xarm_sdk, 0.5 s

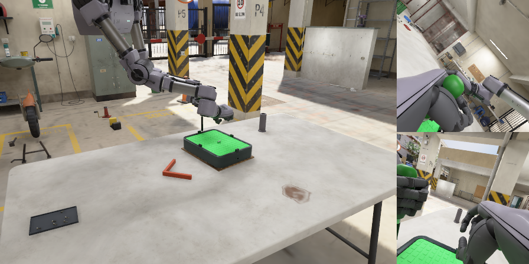R 561 -17 170, 0 55 -83, 64 64 43, 1, tips 15 35 108, 22 58 109, 5 44 74, -11 40 66, -27 38 60. L 438 3 244, -18 -98 2, -98 18 -2, 0, tips 15 -22 123, 19 -28 115, 5 -43 77, -11 -39 75, -27 -36 73. Base. Camera 662 -1382 641, -15 92 -37, 99 16 -1
right.set_servo_cartesian([560.6, -17.5, 170.2, 152.8, -20.4, 145.5])
right.set_gripper_position(10)
right.move_thumb(15.2, 34.7, 108.0)
right.move_index(21.8, 57.7, 109.1)
right.move_middle(5.0, 43.9, 74.3)
right.move_ring(-11.3, 40.0, 65.7)
right.move_little(-27.1, 38.0, 59.8)
left.set_servo_cartesian([437.7, 3.3, 244.3, -50.9, -88.4, 130.4])
left.set_gripper_position(0)
left.move_thumb(14.7, -22.1, 123.3)
left.move_index(18.9, -28.5, 114.8)
left.move_middle(5.0, -43.4, 76.5)
left.move_ring(-11.0, -39.2, 74.9)
left.move_little(-26.5, -36.4, 72.7)
base.move(0.0, 0.0, 0.0)

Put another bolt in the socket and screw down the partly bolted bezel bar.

right.set_servo_cartesian([560.4, -17.3, 165.6, 152.7, -20.4, 145.5])
right.set_gripper_position(11)
right.move_thumb(15.2, 34.5, 108.0)
right.move_index(21.2, 57.8, 109.0)
right.move_middle(5.0, 43.9, 74.4)
right.move_ring(-11.5, 40.0, 65.0)
right.move_little(-27.2, 38.0, 59.9)
left.set_servo_cartesian([437.5, 3.3, 240.3, -62.7, -88.6, 142.2])
left.move_thumb(18.1, -39.5, 120.4)
left.move_index(18.0, -12.6, 100.6)
left.move_middle(5.0, -43.3, 74.1)
left.move_ring(-11.0, -40.6, 65.8)
left.move_little(-26.7, -37.3, 58.9)
base.move(0.0, -0.1, 0.0)
